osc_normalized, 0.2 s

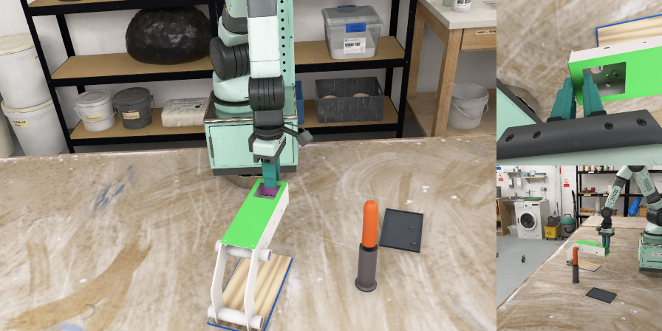R 319 57 946, 0 0 -100, 95 -30 0, 16. Camera 1247 88 1579, -84 -8 -54, -4 100 -8

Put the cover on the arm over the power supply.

[0.000, 0.000, 0.000, 0.000, 0.000, 0.000, 0.34]
